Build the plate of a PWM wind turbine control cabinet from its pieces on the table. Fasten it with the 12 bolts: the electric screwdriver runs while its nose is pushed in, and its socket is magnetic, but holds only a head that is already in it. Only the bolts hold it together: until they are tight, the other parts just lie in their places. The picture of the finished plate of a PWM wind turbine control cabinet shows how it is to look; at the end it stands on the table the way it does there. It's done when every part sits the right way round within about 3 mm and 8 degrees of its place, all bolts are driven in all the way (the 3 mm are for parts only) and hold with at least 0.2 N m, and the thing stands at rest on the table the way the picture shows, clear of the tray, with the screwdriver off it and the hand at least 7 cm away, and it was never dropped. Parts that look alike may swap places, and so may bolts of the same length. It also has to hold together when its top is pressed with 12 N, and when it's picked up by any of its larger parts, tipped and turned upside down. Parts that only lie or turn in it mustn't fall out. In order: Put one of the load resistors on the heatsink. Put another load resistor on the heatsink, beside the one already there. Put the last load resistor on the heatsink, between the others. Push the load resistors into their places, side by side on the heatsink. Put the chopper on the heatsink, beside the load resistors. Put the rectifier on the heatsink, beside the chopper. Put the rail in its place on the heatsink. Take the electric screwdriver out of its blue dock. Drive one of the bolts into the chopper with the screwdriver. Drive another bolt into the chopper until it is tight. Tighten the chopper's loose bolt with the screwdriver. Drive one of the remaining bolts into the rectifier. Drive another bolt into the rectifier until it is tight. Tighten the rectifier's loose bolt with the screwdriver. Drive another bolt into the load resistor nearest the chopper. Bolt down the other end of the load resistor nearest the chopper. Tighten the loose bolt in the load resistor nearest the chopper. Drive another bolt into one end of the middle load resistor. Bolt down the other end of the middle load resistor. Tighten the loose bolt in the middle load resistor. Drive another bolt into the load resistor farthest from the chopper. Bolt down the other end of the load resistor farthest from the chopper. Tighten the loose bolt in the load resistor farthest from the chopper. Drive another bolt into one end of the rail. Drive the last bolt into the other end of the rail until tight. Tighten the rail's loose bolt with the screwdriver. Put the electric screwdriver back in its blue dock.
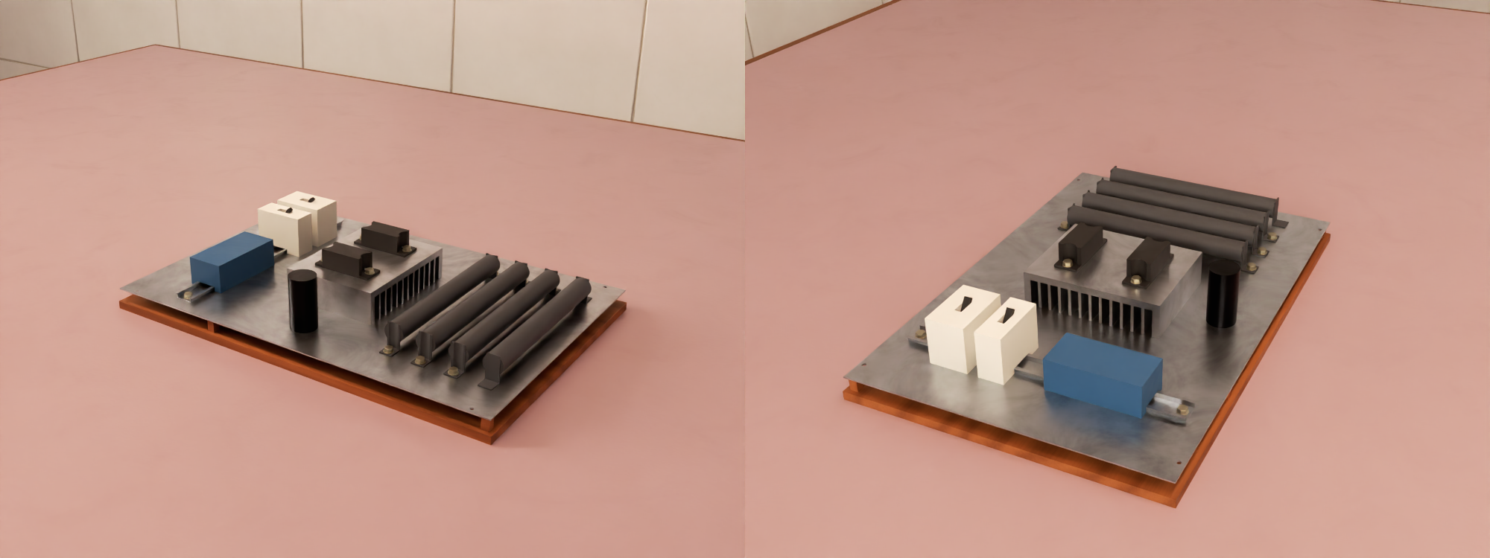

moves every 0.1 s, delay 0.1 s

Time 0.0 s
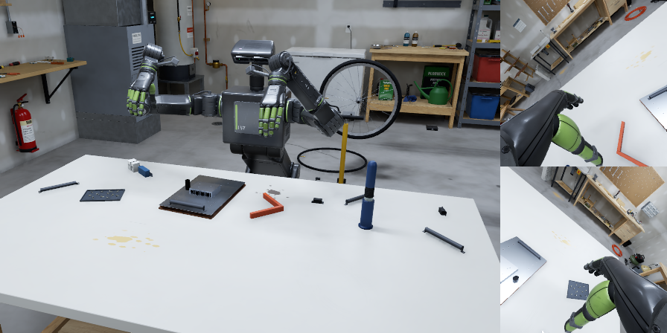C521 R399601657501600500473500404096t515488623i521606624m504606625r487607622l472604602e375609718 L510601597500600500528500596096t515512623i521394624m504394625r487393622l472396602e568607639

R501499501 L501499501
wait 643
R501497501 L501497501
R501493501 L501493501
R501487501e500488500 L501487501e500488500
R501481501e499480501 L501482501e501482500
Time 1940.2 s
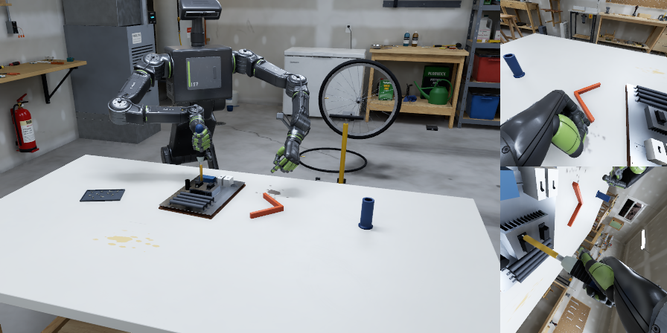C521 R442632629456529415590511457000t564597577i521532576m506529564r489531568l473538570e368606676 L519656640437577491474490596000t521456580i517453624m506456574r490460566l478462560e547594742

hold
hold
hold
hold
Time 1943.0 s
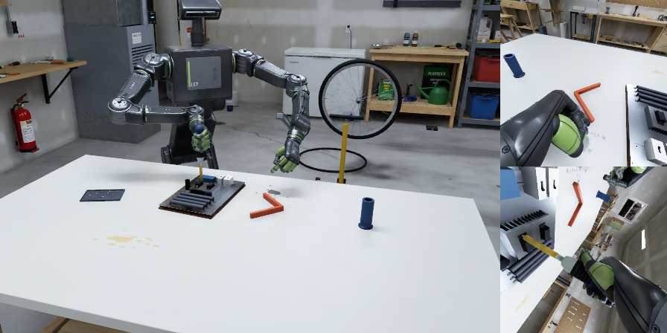C521 R442633629456529415590511457000t564597577i521532576m506529564r489531568l473538570e368606676 L519656640437577491474490596000t521456580i517453624m506456574r490460566l478462560e547594742

hold
hold
hold
hold
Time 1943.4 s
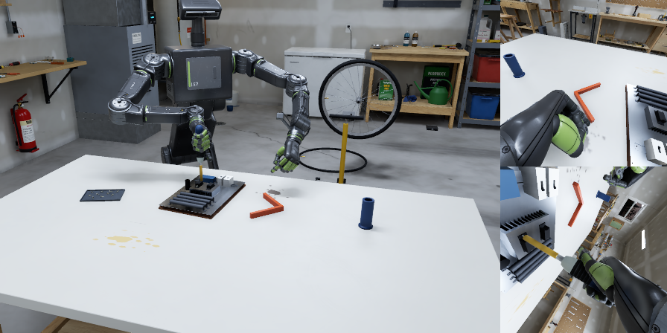C521 R442633629456529415590511457000t564597577i521532576m506529564r489531568l473538570e368606676 L519656640437577491474490596000t521456580i517453624m506456574r490460566l478462560e547594742

hold
hold
hold
hold
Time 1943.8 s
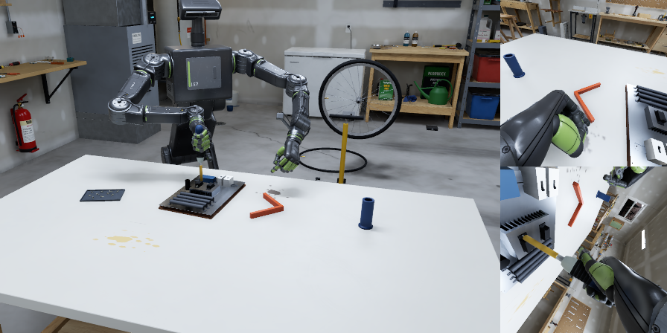C521 R442633629456529415590511457000t564597577i521532576m506529564r489531568l473538570e368606676 L519656640437577491474490596000t521456580i517453624m506456574r490460566l478462560e547594742

hold
hold
hold
hold
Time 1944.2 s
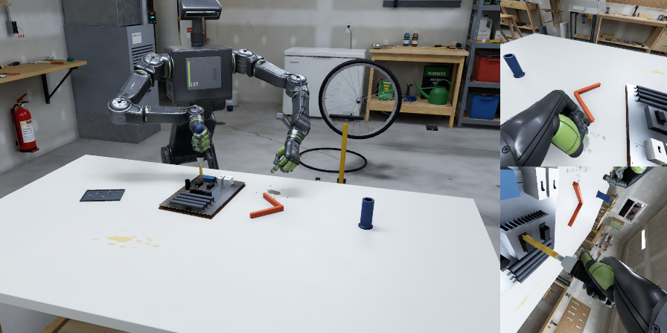C521 R442633629456529415590511457000t564597577i521532576m506529564r489531568l473538570e368606676 L519656640437577491474490596000t521456580i517453624m506456574r490460566l478462560e547594742

hold
hold
hold
hold
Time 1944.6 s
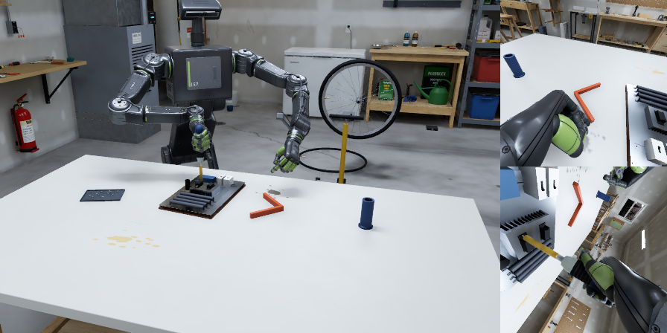C521 R442633629456529415590511457000t564597577i521532576m506529564r489531568l473538570e368606676 L519656640437577491474490596000t521456580i517453624m506456574r490460566l478462560e547594742

R500498501
hold
hold
hold
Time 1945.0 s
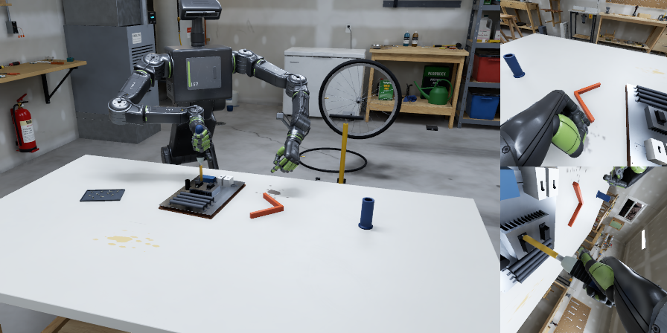C521 R442633629456529415590511457000t564597577i521532576m506529564r489531568l473538570e368606676 L519656640437577491474490596000t521456580i517453624m506456574r490460566l478462560e547594742

hold
hold
hold
hold
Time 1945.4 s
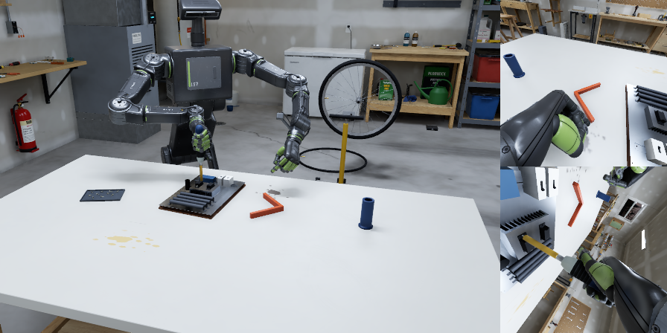C521 R442633629456529415590511457000t564597577i521532576m506529564r489531568l473538570e368606676 L519656640437577491474490596000t521456580i517453624m506456574r490460566l478462560e547594742

hold
hold
hold
hold
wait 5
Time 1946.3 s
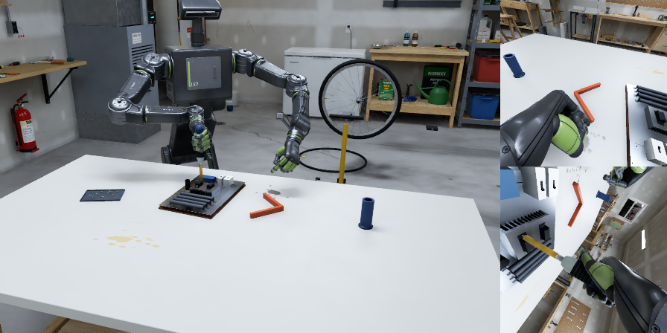C521 R442633629456529415590511457000t564597577i521532576m506529564r489531568l473538570e368606676 L519656640437577491474490596000t521456580i517453624m506456574r490460566l478462560e547594742

hold
hold
hold
hold
